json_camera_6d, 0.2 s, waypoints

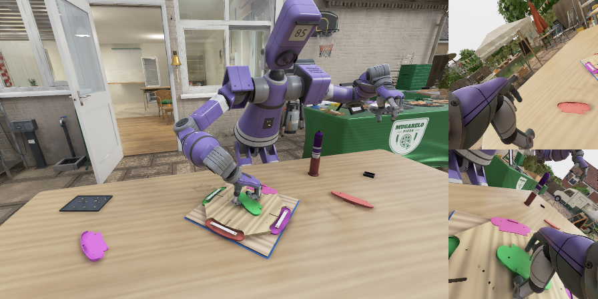R 84 187 735, 7 93 37, 91 -21 35, 37, tips 15 12 113, 15 83 114, 6 43 75, -10 40 66. L 617 -113 779, -1 99 11, 12 -11 99, 41, tips 15 -8 118, 15 -86 119, 6 -43 74, -10 -40 66. Base. Camera 464, -3 -93 -36
{"right": {"position": [0.084, 0.187, 0.735], "rotation": [-0.402, -0.311, 0.861, 0.913, -0.208, 0.351], "gripper": 0.037, "thumb": [0.015, 0.012, 0.113], "index": [0.015, 0.083, 0.114], "middle": [0.006, 0.043, 0.075], "ring": [-0.010, 0.040, 0.066]}, "left": {"position": [0.617, -0.113, 0.779], "rotation": [-0.992, -0.020, 0.122, 0.124, -0.110, 0.986], "gripper": 0.041, "thumb": [0.015, -0.008, 0.118], "index": [0.015, -0.086, 0.119], "middle": [0.006, -0.043, 0.074], "ring": [-0.010, -0.040, 0.066]}, "base": [0.000, 0.000, 0.000]}

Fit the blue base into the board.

{"right": {"position": [0.084, 0.191, 0.736], "rotation": [-0.404, -0.315, 0.859, 0.912, -0.214, 0.351], "gripper": 0.039, "thumb": [0.015, 0.011, 0.113], "index": [0.015, 0.082, 0.114], "middle": [0.006, 0.043, 0.075], "ring": [-0.010, 0.040, 0.066]}, "left": {"position": [0.617, -0.113, 0.778], "rotation": [-0.993, -0.018, 0.120, 0.122, -0.110, 0.986], "gripper": 0.041, "thumb": [0.015, -0.008, 0.118], "index": [0.015, -0.086, 0.119], "middle": [0.006, -0.044, 0.073], "ring": [-0.010, -0.040, 0.066]}, "base": [0.000, 0.000, 0.000]}
